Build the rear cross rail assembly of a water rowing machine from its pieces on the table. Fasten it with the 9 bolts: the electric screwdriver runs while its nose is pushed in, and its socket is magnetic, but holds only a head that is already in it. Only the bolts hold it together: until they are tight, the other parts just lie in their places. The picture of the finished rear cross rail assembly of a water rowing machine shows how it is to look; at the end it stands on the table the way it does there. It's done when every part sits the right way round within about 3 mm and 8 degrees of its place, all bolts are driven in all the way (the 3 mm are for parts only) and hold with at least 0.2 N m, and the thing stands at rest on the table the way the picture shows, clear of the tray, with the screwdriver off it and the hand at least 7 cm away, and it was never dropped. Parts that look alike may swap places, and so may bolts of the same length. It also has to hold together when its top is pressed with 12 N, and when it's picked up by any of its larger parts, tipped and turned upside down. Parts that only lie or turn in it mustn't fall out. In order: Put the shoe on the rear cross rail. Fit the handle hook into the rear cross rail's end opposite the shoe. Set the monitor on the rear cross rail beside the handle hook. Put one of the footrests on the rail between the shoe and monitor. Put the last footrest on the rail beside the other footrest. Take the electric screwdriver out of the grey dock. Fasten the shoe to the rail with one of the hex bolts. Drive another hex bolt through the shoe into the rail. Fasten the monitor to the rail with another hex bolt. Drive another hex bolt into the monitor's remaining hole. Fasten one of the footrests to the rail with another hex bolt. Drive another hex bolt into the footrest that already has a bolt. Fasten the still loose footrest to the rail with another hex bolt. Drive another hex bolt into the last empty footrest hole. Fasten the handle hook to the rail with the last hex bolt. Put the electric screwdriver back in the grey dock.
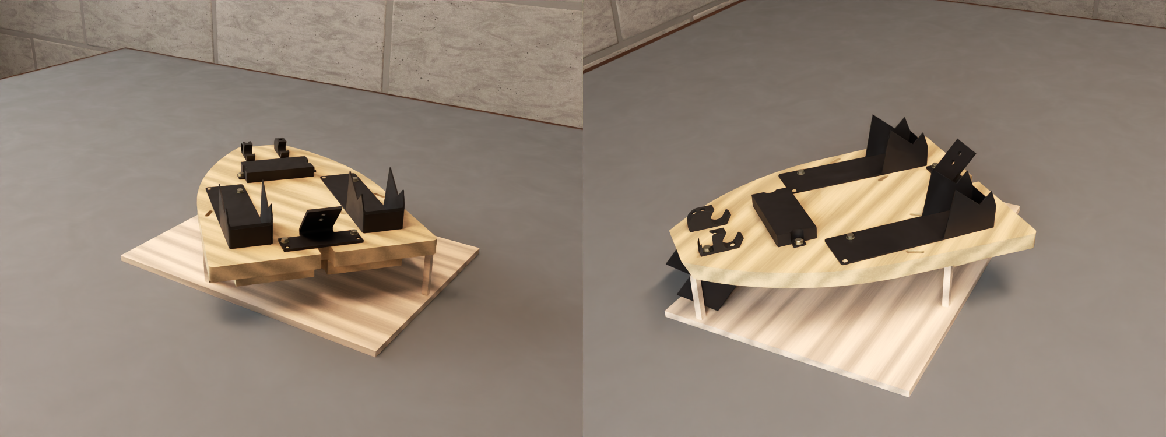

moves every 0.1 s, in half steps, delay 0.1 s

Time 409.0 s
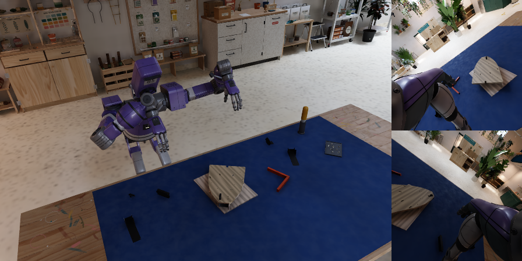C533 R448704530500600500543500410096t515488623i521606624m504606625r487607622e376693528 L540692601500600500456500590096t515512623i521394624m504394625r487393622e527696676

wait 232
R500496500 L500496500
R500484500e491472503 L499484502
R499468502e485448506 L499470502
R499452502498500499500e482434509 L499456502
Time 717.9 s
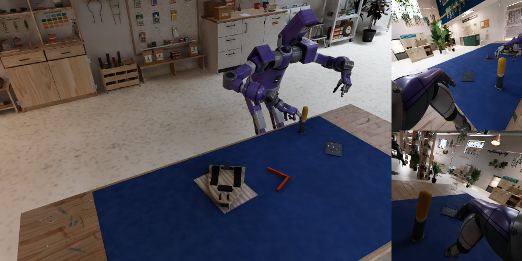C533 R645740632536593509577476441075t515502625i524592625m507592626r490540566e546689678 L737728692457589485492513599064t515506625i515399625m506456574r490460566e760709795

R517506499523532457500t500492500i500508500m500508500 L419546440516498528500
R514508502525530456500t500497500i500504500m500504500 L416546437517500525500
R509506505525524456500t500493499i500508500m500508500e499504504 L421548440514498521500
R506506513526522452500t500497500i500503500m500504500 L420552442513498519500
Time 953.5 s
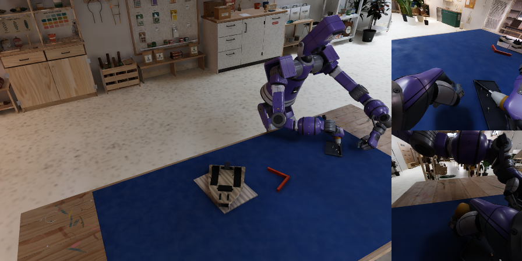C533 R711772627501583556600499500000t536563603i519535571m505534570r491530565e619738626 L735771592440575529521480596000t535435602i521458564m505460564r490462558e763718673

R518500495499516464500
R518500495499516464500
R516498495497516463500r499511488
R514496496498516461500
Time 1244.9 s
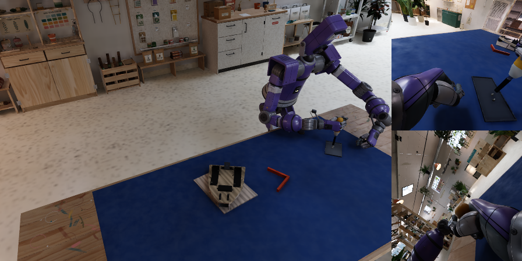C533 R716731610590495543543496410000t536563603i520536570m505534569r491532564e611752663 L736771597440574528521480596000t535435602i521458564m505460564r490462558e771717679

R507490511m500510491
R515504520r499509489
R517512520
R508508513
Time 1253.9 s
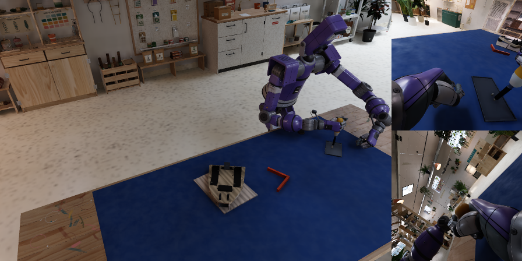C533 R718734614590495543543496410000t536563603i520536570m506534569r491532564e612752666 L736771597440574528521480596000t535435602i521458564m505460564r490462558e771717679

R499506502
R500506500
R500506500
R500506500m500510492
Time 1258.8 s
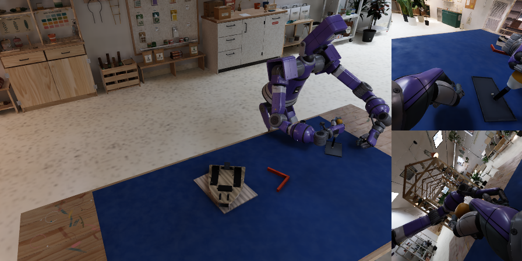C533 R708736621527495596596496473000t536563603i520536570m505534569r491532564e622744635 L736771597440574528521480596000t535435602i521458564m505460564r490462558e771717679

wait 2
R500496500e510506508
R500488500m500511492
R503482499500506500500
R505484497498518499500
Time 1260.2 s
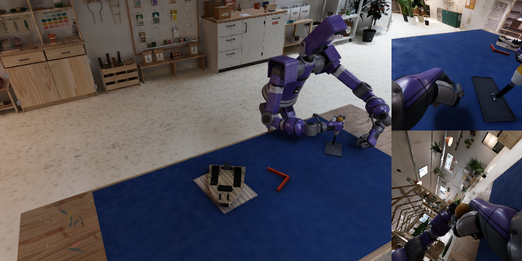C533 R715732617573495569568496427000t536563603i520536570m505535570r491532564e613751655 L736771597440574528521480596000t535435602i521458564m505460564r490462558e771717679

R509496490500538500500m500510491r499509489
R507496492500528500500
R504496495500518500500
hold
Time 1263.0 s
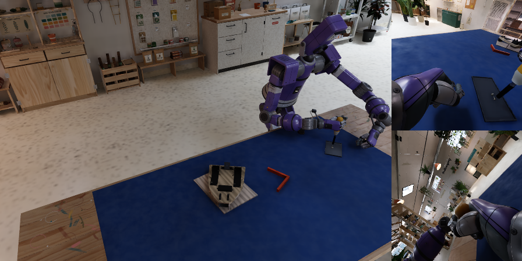C533 R717732613590495543543497410000t536563603i520535570m506534569r491532563e613753667 L736771597440574528521480596000t535435602i521458564m505460564r490462558e771717679

R498510499
R498510499
R500508500
R500506500
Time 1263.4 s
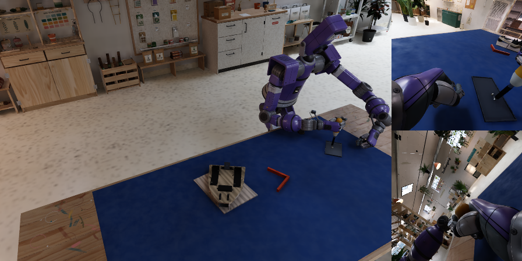C533 R717735613590496543543497410000t536563603i520535570m505534570r491532564e612753667 L736771597440574528521480596000t535435602i521458564m505460564r490462558e771717679

R500506500m500510491
R500506500
R500506500
R500506500
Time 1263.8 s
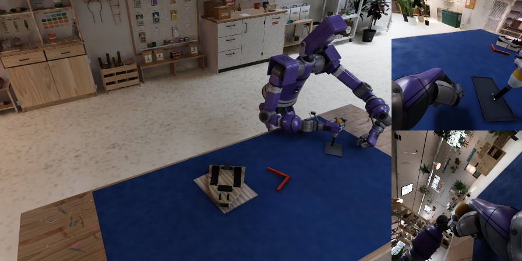C533 R717736613590496543543497410000t536563603i520535570m505534569r491532564e613753668 L736771597440574528521480596000t535435602i521458564m505460564r490462558e771717679

R500498500
hold
hold
hold
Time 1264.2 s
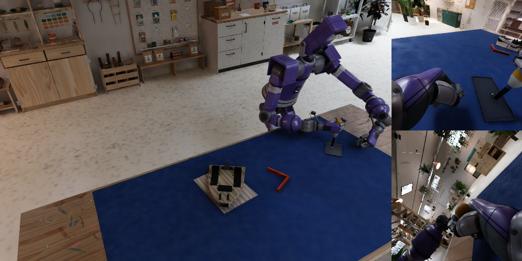C533 R717736613590496543543497410000t536563603i520535570m505534569r491532564e613753668 L736771597440574528521480596000t535435602i521458564m505460564r490462558e771717679

hold
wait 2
R500500500m501510492
R501502498
hold
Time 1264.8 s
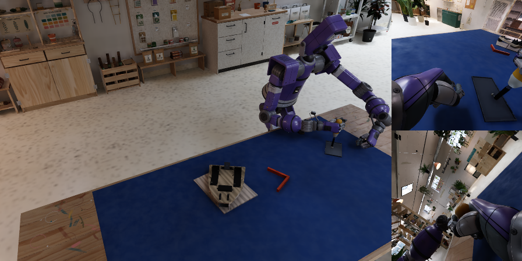C533 R717736613590496543543497410000t536563603i520535570m506534570r491532564e613753668 L736771597440574528521480596000t535435602i521458564m505460564r490462558e771717679

R501502498
hold
Rm500510491
R500502500
hold
R500500500
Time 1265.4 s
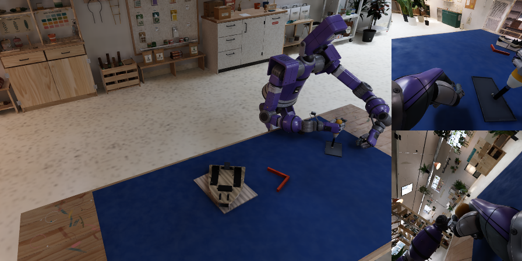C533 R717737613590496543543497410000t536563603i520536570m506534569r491532564e613753668 L736771597440574528521480596000t535435602i521458564m505460564r490462558e771717679

R497500501
Rm499510491
hold
hold
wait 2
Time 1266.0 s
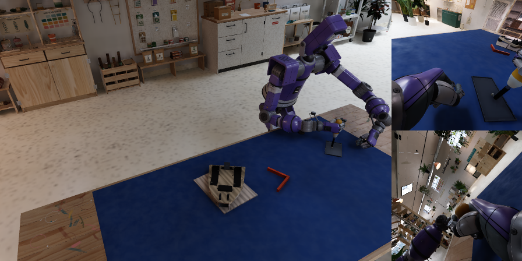C533 R717737613590496543543497410000t536563603i520535570m505534569r491532564e613753668 L736771597440574528521480596000t535435602i521458564m505460564r490462558e771717679

hold
Re494498494
R505500504
R513500511
R517500512500496500500
R515500507501490498500m500510492
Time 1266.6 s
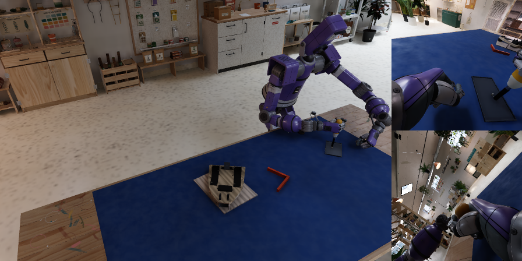C533 R718737614590496543543497410000t536563603i520535570m505534569r491532564e612753667 L736771597440574528521480596000t535435602i521458564m505460564r490462558e771717679

R506500496501482498500
R498500487500472500500
R492500480500468500500
R490500478500466500500
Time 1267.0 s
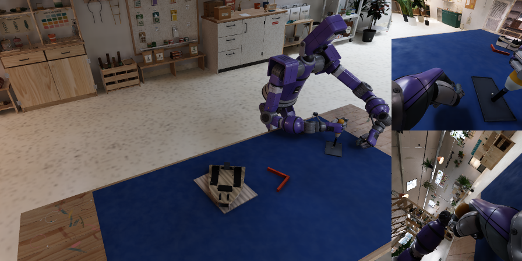C533 R719737614584496554554497416000t536563603i520536570m505534570r491532564e614752661 L736771597440574528521480596000t535435602i521458564m505460564r490462558e771717679

R490500478498466499500
R489500477498468499500
R489500477500468500500
R489500477500466500500
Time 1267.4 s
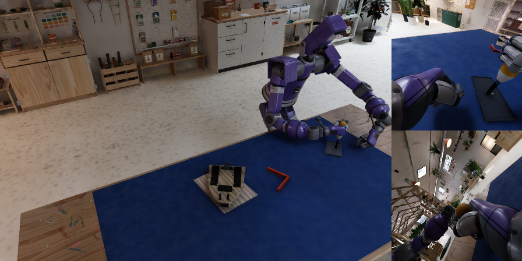C533 R717736611569496572572496431000t536563603i520535570m505534570r491532564e617749648 L736771597440574528521480596000t535435602i521458564m505460564r490462558e771717679

R489500475500466500500m501510491
R489500475498466499500r500509489
R489500475497466501500
R489500475499466502500
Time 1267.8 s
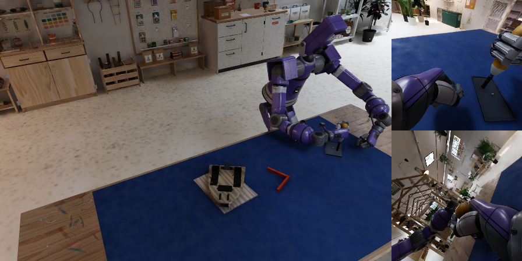C533 R714736606550495586586497450000t536563603i520536570m506534569r491532564e624744636 L736771597440574528521480596000t535435602i521458564m505460564r490462558e771717679

R489500475500468500500m500510491
R489500475498470499500
R492500479497478501500
R499500483499486502500
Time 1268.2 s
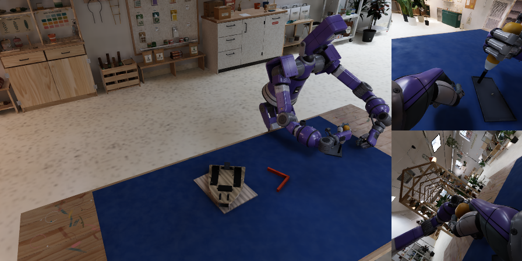C533 R710736602529495595595496470000t536563603i520535570m506534569r491532563e633736624 L736771597440574528521480596000t535435602i521458564m505460564r490462558e771717679

R504500489500494500500m499510491r499509490
R506500489498498499500
R503500490
R504500489
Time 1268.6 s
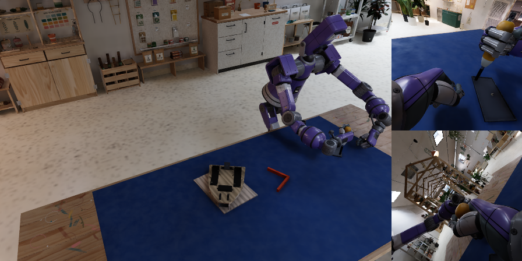C533 R710736599523495597597497477000t536563603i520535570m505534569r491532564e638730619 L736771597440574528521480596000t535435602i521458564m505460564r490462558e771717679

R501500492
hold
hold
R501500498
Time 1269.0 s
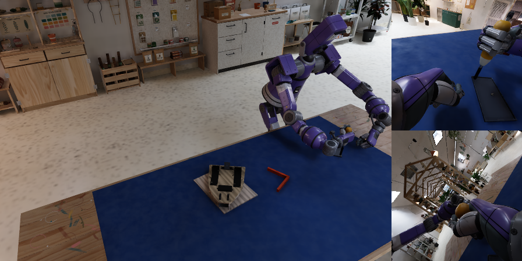C533 R710736598523495597597497477000t536563603i520536570m505534569r491532564e639729618 L736771597440574528521480596000t535435602i521458564m505460564r490462558e771717679

hold
Re520504509
R501496498
R499490502498498499500
R501492515491492503500m500511492e487498494
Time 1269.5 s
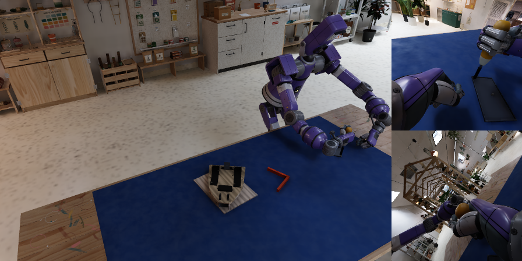C533 R711736597524495597597498476000t536563603i520535570m505534569r491532564e641730620 L736771597440574528521480596000t535435602i521458564m505460564r490462558e771717679

R505498529481486506500
R508506545470478513500
R510514554465474518500
R507522557462472519500m500510491
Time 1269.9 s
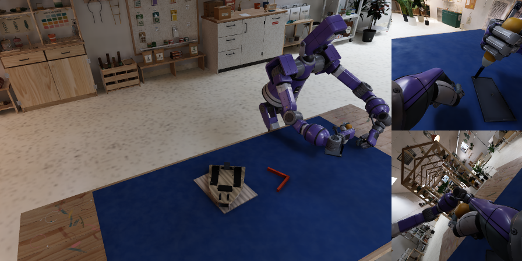C533 R711737604512511599599502488000t536563603i520536570m505535570r491532564e639730619 L736771597440574528521480596000t535435602i521458564m505460564r490462558e771717679

R503528556462472521500
R499530554460472520500
R497532554460472520500
R494534551462472519500
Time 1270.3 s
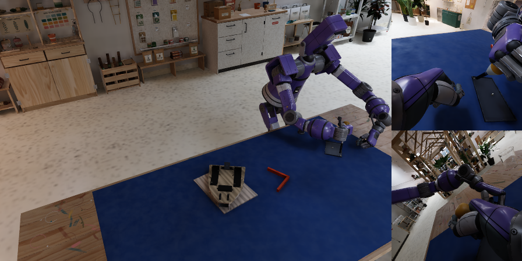C533 R711744616488537592599516506000t536563603i520535570m505534570r491532564e639730619 L736771597440574528521480596000t535435602i521458564m505460564r490462558e771717679

R491538547462472519500
R488540542462472519500e497492491
R486542537460472520500e493482483
R481542532460472520500
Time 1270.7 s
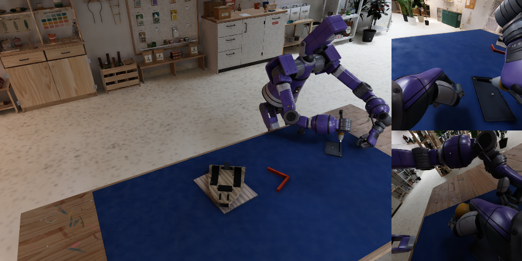C533 R707755626461558571591536521000t536563603i520535570m505534570r491532564e638728617 L736771597440574529521480596000t535435602i521458564m505460564r490462558e771717679

R476542528462472519500
R476540522467476517500
R481534513475482513500
R491528503483490507500
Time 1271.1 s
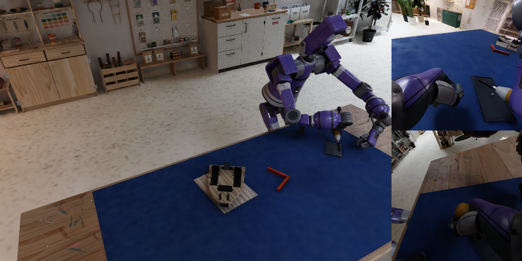C533 R701764630443566549582552526000t536563603i520535570m505534570r491532564e639728617 L736771597440574528521480596000t535435602i521458564m505460564r490462558e771717679

R497522497
R502516494
R501512496
R502506501
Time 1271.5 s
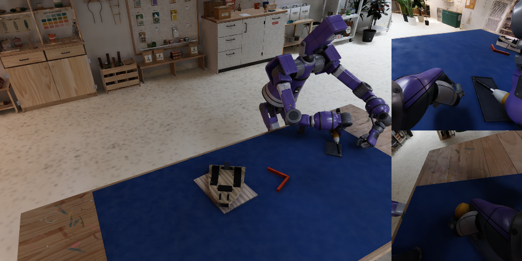C533 R701767629441566546581554525000t536563603i520535570m505534570r491532564e639728617 L736771597440574528521480596000t535435602i521458564m505460564r490462558e771717679

hold
R500500500
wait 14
Rr499509489
hold
hold
hold
hold
hold
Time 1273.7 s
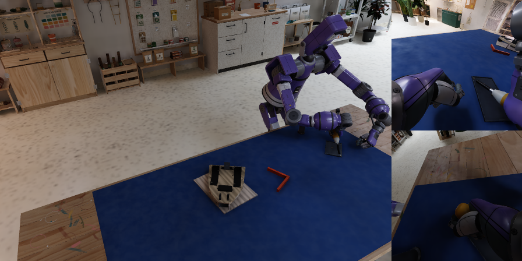C533 R701768629441567546581554525000t536563603i520535570m506534569r491532563e639728617 L736771597440574528521480596000t535435602i521458564m505460564r490462558e771717679

Ri501508486
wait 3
R502498494501498498500
R503498490
R502498488
R501500490
R501500492
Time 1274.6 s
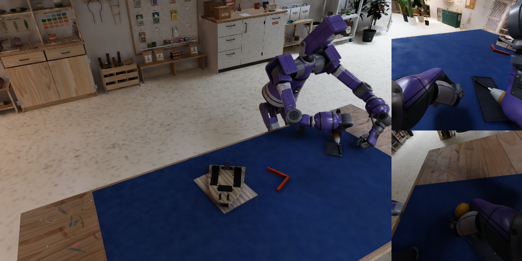C533 R702768627441567545581553526000t536563603i520535570m506534569r491532563e640727617 L736771597440574528521480596000t535435602i521458564m505460564r490462558e771717679

R502500494
R502500494
R502500494i501508487
R504500495
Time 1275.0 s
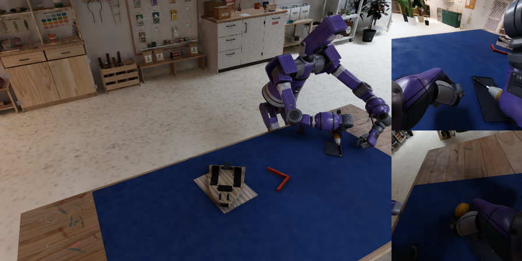C533 R702768626441567545581553526000t536563603i520535570m506534569r491532563e640727616 L736771597440574528521480596000t535435602i521458564m505460564r490462558e771717679

R506502496501502496500
R507504498500506487500
R507506498499510479500r499510490e468508502
R509506499499512470500
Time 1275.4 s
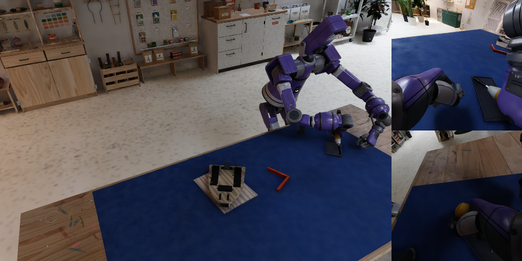C533 R703769626445569547583551523000t536563603i520535570m506534569r491531563e639728617 L736771597440574528521480596000t535435602i521458564m505460564r490462558e771717679

R513506498499516466500
R515506499497518463500
R513506498498518461500
R514504496498516461500
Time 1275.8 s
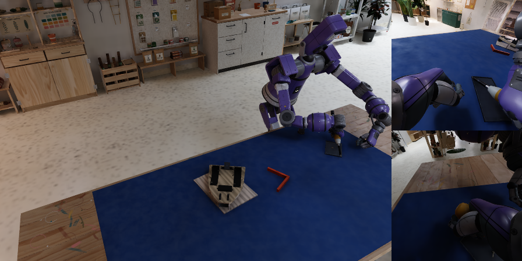C533 R706770626467580550594532512000t536563603i520536570m506534569r491532563e629731619 L736771597440574528521480596000t535435602i521458564m505460564r490462558e771717679

R516504497498516461500
R516504495497516463500
R516502495497516463500
R516502495497516463500
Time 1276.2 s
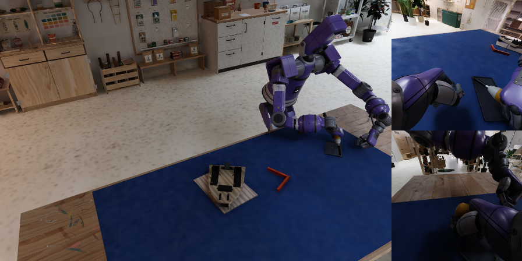C533 R710772626495586551600507499000t536563603i520536570m506534569r491532563e619736626 L736771597440574528521480596000t535435602i521458564m505460564r490462558e771717679

R515500494498516461500
R515500494498516461500
R515498494499516464500
R516498495499516464500r500510491
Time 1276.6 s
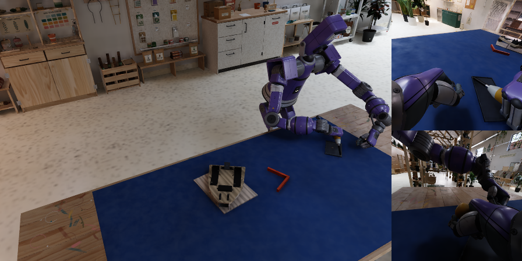C533 R714772626524585547597480486000t536563603i520536570m506534569r491531563e612741635 L736771597440574528521480596000t535435602i521458564m505460564r490462558e771717679

R516498495499516464500
R515496494497516463500
R515496494497516463500r499510491
R515496492500516462500
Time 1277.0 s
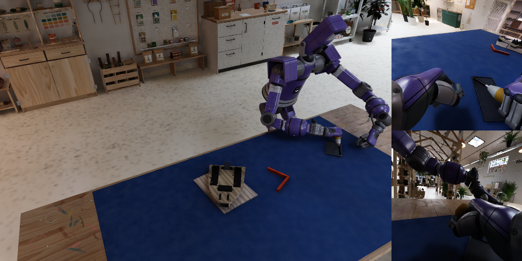C533 R718771625550577541587457475000t536563603i520536570m506534569r491532563e609746645 L736771597440574528521480596000t535435602i521458564m505460564r490462558e771717679

R511496493499512470500m499510491
R501500498501498496500
R493504502504486520500
R489504503506480533500
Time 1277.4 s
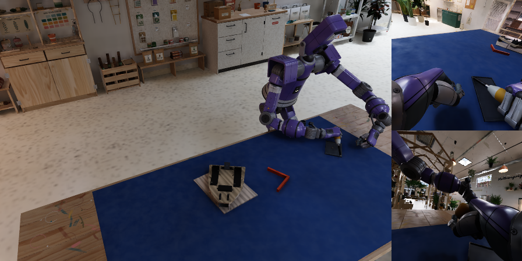C533 R720770624565568534576443468000t536563603i520536570m505534569r491532563e609749653 L736771597440574528521480596000t535435602i521458564m505460564r490462558e771717679

R487504502505478535500
R487504502505478535500
R485502501505478535500i501508486m500510491
R485502501505478537500
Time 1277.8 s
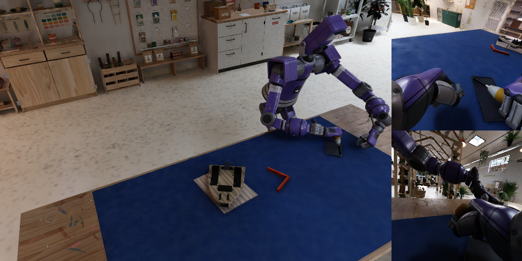C533 R717771625543580543590463478000t536563603i520536570m505534569r491532564e609744642 L736771597440574528521480596000t535435602i521458564m505460564r490462558e771717679

R485500501505478537500
R485500501505478537500
R485498499505478537500
R485498499505478537500
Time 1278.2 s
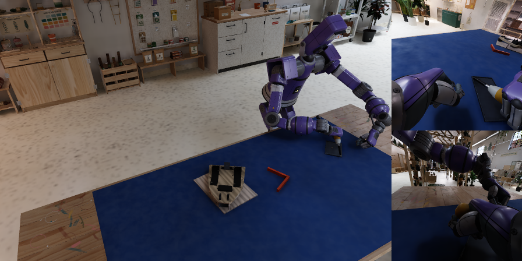C533 R712772626515586549599488490000t536563603i520536570m505534569r491532564e613739631 L736771597440574528521480596000t535435602i521458564m505460564r490462558e771717679

R485496499505478535500
R485494499505478535500
R488494498507478538500
R490494499505478537500r499510491
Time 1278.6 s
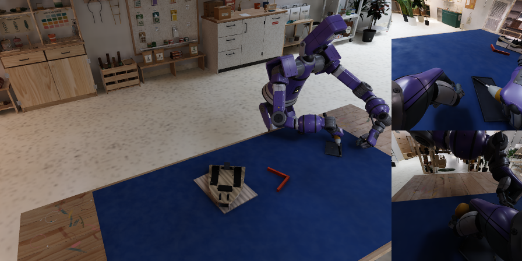C533 R708771626487585551599513503000t536563603i520536570m505534569r491532564e621735623 L736771597440574528521480596000t535435602i521458564m505460564r490462558e771717679

R490494497505478537500
R489494496505478537500
R489494496505478535500
R490494497506480532500
